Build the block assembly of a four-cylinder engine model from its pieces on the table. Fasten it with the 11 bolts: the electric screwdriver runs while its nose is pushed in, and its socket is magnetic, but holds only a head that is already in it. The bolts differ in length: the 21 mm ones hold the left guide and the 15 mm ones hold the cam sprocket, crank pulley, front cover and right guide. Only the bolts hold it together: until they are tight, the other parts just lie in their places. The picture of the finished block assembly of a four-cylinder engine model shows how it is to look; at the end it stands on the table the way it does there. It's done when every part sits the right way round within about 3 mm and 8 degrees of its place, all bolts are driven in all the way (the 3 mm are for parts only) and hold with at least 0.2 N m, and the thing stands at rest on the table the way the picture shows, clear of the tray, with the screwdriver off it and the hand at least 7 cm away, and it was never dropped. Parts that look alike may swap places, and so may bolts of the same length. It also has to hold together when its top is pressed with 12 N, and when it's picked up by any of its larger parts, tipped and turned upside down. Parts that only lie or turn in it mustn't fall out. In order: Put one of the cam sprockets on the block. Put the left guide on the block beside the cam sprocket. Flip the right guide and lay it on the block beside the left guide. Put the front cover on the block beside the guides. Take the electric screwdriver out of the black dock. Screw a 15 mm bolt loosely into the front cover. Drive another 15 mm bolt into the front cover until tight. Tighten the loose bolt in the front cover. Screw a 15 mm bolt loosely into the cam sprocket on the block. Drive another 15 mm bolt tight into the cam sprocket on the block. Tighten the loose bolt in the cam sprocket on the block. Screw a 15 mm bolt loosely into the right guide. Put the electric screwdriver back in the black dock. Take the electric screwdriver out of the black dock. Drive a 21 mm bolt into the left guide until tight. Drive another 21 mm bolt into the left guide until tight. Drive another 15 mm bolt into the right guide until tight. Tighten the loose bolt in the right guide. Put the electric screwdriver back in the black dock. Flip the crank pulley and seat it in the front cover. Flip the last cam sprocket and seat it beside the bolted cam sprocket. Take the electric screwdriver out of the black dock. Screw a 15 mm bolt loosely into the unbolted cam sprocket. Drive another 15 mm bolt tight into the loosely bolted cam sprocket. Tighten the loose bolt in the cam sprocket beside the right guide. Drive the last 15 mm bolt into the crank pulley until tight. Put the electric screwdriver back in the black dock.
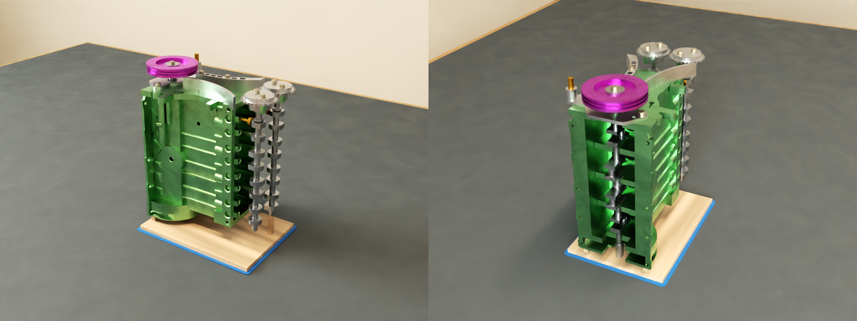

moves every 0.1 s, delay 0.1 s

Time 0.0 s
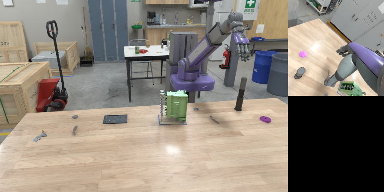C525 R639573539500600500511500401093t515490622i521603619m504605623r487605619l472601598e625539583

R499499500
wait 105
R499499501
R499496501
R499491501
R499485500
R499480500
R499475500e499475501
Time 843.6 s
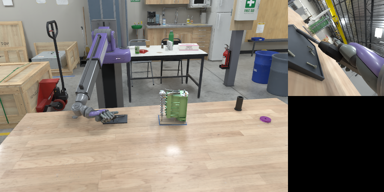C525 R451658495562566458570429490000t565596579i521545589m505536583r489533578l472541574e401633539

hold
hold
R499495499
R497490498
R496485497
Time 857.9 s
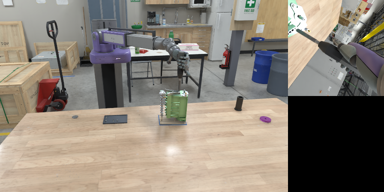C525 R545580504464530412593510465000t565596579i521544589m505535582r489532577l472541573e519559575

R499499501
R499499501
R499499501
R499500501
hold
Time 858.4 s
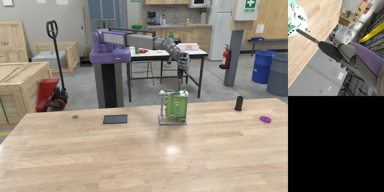C525 R545581504464530412593510465000t565596579i521544589m505535582r489532577l472541573e519559575

R499498501
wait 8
R498498501
R498499501
hold
R498500501
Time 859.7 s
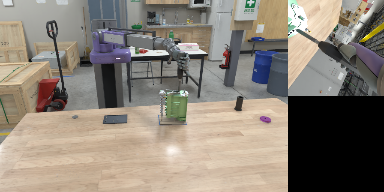C525 R545580504464530412593510465000t565596579i521544589m505535582r489532577l472541573e519559575

hold
R499501501
hold
R499501501499500500500
hold
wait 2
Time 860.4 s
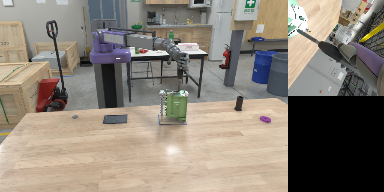C525 R545581504464530412593510465000t565596579i521544589m505535582r489532577l472541573e519560575

hold
R499501500
hold
R499501501
R499501501
hold
R499501500
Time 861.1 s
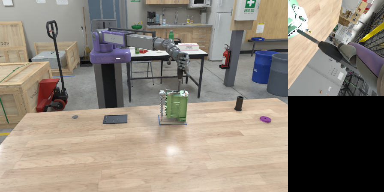C525 R545581504464530412593510465000t565596579i521544589m505535582r489532577l472541573e519560575

R499502500
hold
hold
hold
hold
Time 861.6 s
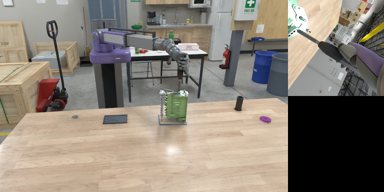C525 R545581504464530412593510465000t565596579i521544589m505535582r489532577l472541573e519560575

hold
hold
R499502500
hold
hold
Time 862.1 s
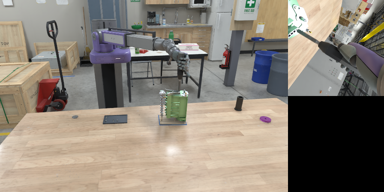C525 R545581504464530412593510465000t565596579i521544589m505535582r489532577l472541573e519560575

hold
hold
R499502501
hold
hold
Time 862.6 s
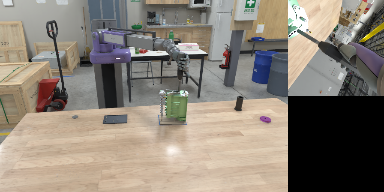C525 R545582504464530412593510465000t565596579i521544589m505535582r489532577l472541573e519560575

hold
hold
hold
hold
hold
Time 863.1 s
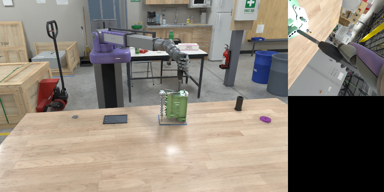C525 R545582504464530412593510465000t565596579i521544589m505535582r489532577l472541573e519560575

hold
hold
hold
hold
R498501500
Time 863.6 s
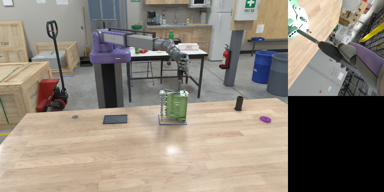C525 R545582504464530412593510465000t565596579i521544589m505535582r489532577l472541573e519560575

hold
hold
hold
R499502501
hold
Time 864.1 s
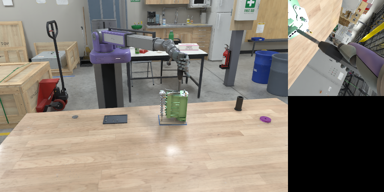C525 R545582504464530412593510465000t565596579i521544589m505535582r489532577l472541573e519561575

hold
hold
R499502500
R498503500
hold
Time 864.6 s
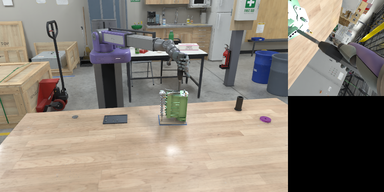C525 R545582504464530412593510465000t565596579i521544589m505535582r489532577l472541573e519561575

R498503500
R499503500
hold
hold
hold
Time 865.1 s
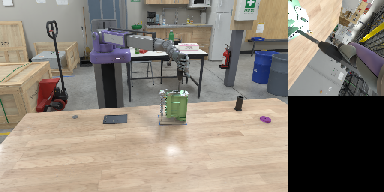C525 R545583504464530412593510465000t565596579i521544589m505535582r489532577l472541573e519561575

hold
hold
hold
hold
hold
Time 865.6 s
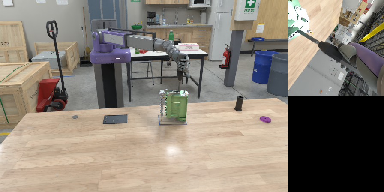C525 R545583504464530412593510465000t565596579i521544589m505535582r489532577l472541573e519561575

hold
hold
R498502500i500497495l501499498
hold
hold
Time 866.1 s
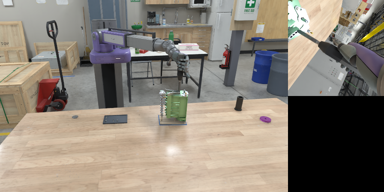C525 R545583504464530412593510465000t565596579i521544589m505535582r489532577l472541573e519561575

hold
hold
hold
hold
hold
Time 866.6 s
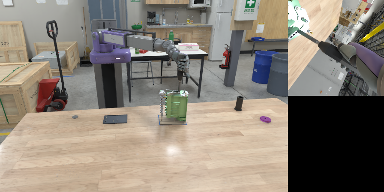C525 R545583504464530412593510465000t565596579i521544589m505535582r489532577l472541573e519561575

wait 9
R499500501
R499498501
R499497501
R498496501
R498495501
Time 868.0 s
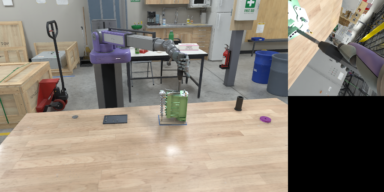C525 R545582504464530412593510465000t565596579i521544589m505535582r489532577l472541573e519561575

R499494501
R499491501m500499495
R498490501
R498491501
R499492501
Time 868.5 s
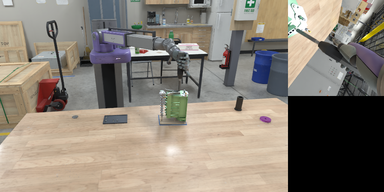C525 R544580504464529412593510465000t565596579i521544589m505535582r489532577l473541573e519558575

R500493501
R500495501
hold
hold
hold
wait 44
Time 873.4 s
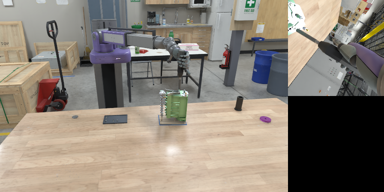C525 R545578504464529412593510465000t565596579i521544589m505535582r489532577l473541573e519557575

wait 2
R497494500500501499500
R494489497500501498500
R485486491499502497500
R475486485498503495500
R465491482497505494500
R456499483498506495500
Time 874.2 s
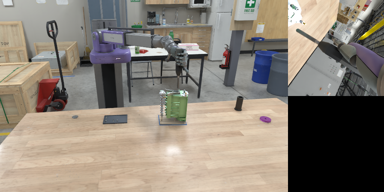C525 R538574499462529412592504462000t565596579i521544589m505535582r489532577l473541573e513555571

R450508486499508497500
R448516490501509499500
R449522495502509500500
R449526499503509500500
R451527502503509501500
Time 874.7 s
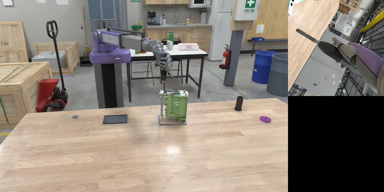C525 R513581494451530418586501449000t565596579i521544589m505535582r489532577l473541573e497563569

R452529504504509501500
R453528504504509502500
R453529505505509502500
R453529506505508501500
R453530509505508501500
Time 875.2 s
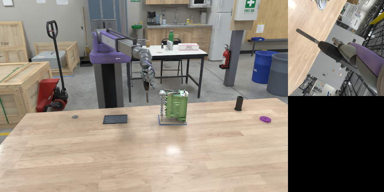C525 R489597495439533428578507438000t565596579i521544589m505535582r489532577l473541573e483573570

R453529510505508501500
R454528510505508501500
R454527510504508501500
R453529511503508501500
R455527511501507500500
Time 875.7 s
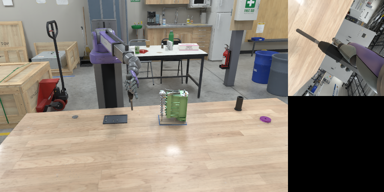C525 R468611500431536438570513430000t565596579i521544589m505535582r489532577l473541573e472581572

R460524510500505500500
R465520508500504500500
R471517507499503501500
R478514505
R486511503
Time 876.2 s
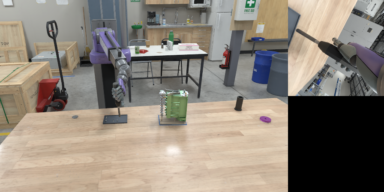C525 R448624504425534443563513424000t565596579i521544589m505535582r489532577l473541573e458594576

R492507502
R496503502
hold
hold
hold
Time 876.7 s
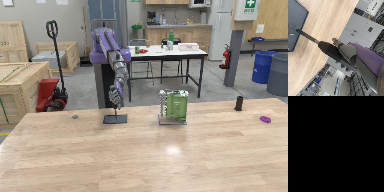C525 R445627505425534444563513424000t565596579i521544589m505535582r489532577l473541573e456596576

hold
hold
hold
hold
hold
hold
hold
R499498501500500499500
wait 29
R500499501
R500501501
R501502502
R500502501
R499502500
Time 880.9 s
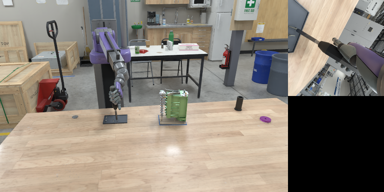C525 R446628505425534444563513424000t565596579i521544589m505535582r489532577l473541573e456596576

R499503500
R499503500
hold
hold
hold
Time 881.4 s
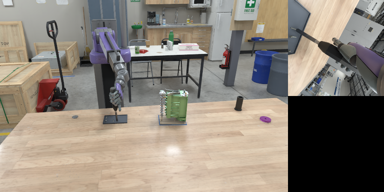C525 R446629504425534444563513424000t565596579i521544589m505535582r489532577l473541573e456598575

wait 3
R499499501499500500500
hold
R502499504
R504499507500501500500
R504499510500505500500
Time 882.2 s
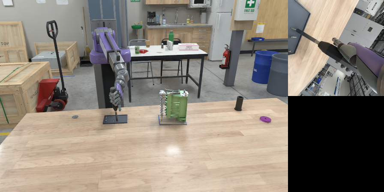C525 R446629505425534443563512423000t565596579i521544589m505535582r489532577l473541573e457598576

R502499512500511500500
R502499513500515500500
R502499512500517500500
R501499512500517500500
R501499513500517500500
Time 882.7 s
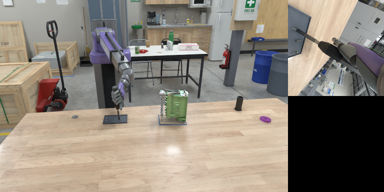C525 R448629511415534460546512412000t565596579i521544589m505535582r489532577l473541573e467598577

R502499513501516500500
R502499513501516500500
R502499513500517500500
R502499513500517500500
R503499513500516500500
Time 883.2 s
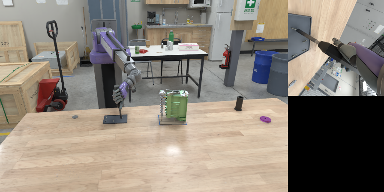C525 R448629519407534485520512403000t565596579i521544589m505535582r489532577l473541573e477598573

R503499513500516500500
R504499513501515500500
R504499512501514500500
R504499511501510500500
R505499510
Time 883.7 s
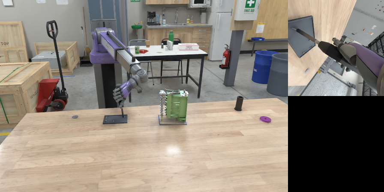C525 R450629526406534508496513401000t565596579i521544589m505535582r489532577l473541573e485599569

R505499508500501500500
R503499506
R501499504
hold
hold
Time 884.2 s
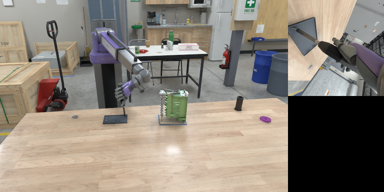C525 R452629528407534510494513401000t565596579i521544589m505535582r489532577l473541573e486599571

hold
hold
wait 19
R499494500
R498488500501499498500
R498487498505498494500
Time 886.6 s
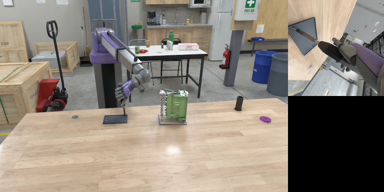C525 R452628528407535510494513401000t565596579i521544589m505535582r489532577l473541573e486597571

R497491497508496490500
R496497495511495487500
R495501495512495486500
R494504495512495486500
R495506495512495486500
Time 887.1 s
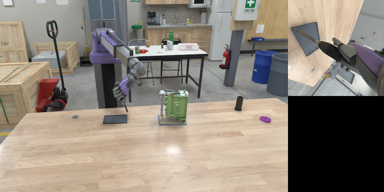C525 R451628526414550511506531405000t565596579i521544589m505535582r489532577l473541573e478586568

R493507493512496486500
R492508491512496485500
R490509489512495486500
R488509486512494486500
R486511483511493486500
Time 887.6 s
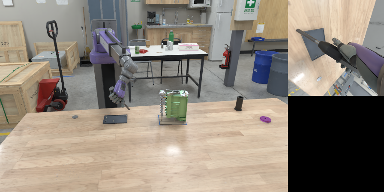C525 R447634521426565517523548415000t565596579i521544589m505535582r489532577l473541573e466582557

R484514480511493486500
R483518476511493486500
R482520473511492486500
R484522473510493487500
R486523475509494488500
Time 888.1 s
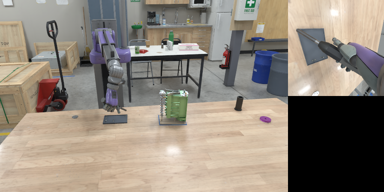C525 R440644509439576522545555430000t565596579i521544589m505535582r489532577l473541573e450585539

R491522479507496489500
R495519483506497491500
R498516490504498494500
R499513497
R500507502
